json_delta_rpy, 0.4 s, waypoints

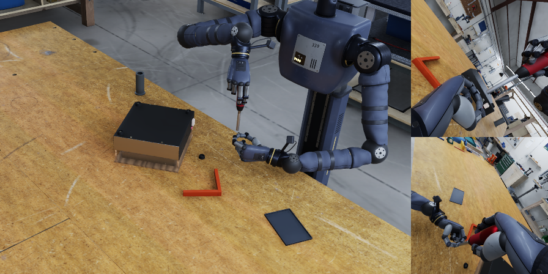R 455 -36 286, -5 -4 -100, 75 66 -7, 22, tips 15 29 124, 23 65 124, 6 66 124, -10 43 56, -22 42 51. L 445 -44 130, -21 -96 17, -98 22 0, 0, tips 18 -40 106, 19 -52 108, 6 -45 63, -10 -43 56, -22 -42 51. Base. Camera 1729 898 1152, -64 -54 -55, -68 73 6

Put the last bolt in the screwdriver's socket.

{"right": {"position": {"x": -9.0, "y": -1.3, "z": -7.0}, "grip": 0.07, "thumb": {"thumb_x": 1.7, "thumb_y": 18.1, "thumb_z": -6.0}, "index": {"index_x": -1.7, "index_y": -10.7, "index_z": -3.9}, "middle": {"middle_x": 0.1, "middle_y": -8.2, "middle_z": -3.0}, "ring": {"ring_x": -0.1, "ring_y": 0.3, "ring_z": -0.4}, "little": {"little_x": 0.4, "little_y": 0.0, "little_z": 0.3}}, "left": {"position": {"x": -0.2, "y": 0.0, "z": 0.1}, "thumb": {"thumb_x": 3.0, "thumb_y": -18.9, "thumb_z": -14.0}, "index": {"index_x": 4.0, "index_y": 18.0, "index_z": -14.0}, "middle": {"middle_x": 0.0, "middle_y": 0.8, "middle_z": 0.7}, "ring": {"ring_x": -0.1, "ring_y": -0.2, "ring_z": -0.3}, "little": {"little_x": 0.7, "little_y": 0.8, "little_z": 0.7}}}
